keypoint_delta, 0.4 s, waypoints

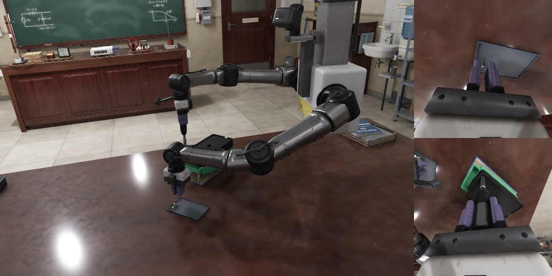R -138 500 1329, 0 100 0, -20 0 98, 29. L -159 716 1085, -2 100 -1, 88 1 -47, 13. Base. Camera 779, -2 41 91, 100 6 0

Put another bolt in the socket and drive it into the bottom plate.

R500505500494500528505500472 L500500500 B500500500
